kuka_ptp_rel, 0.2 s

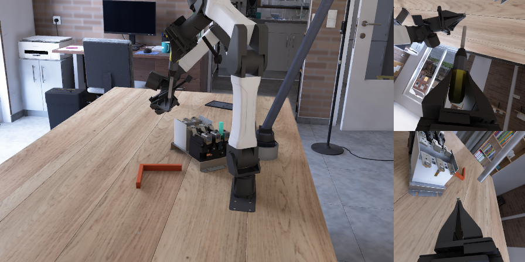R joints 9 16 120 23 23 60, 353 -78 881, -1 93 -36, 59 29 75, 1. L joints 56 3 67 63 111 33, 311 -6 1081, 69 -37 -63, 32 93 -20, 30. Camera 65 1336 1302, 12 -94 -33, -99 -14 3

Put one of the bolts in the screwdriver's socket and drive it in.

R: PTP_REL {A1 0.48, A2 -2.37, A3 1.36, A4 1.37, A5 2.14, A6 12.40}
R: GRIP(0.0)
L: PTP_REL {A1 0.14, A2 0.00, A3 -0.01, A4 0.01, A5 0.43, A6 0.57}
L: GRIP(20.1)
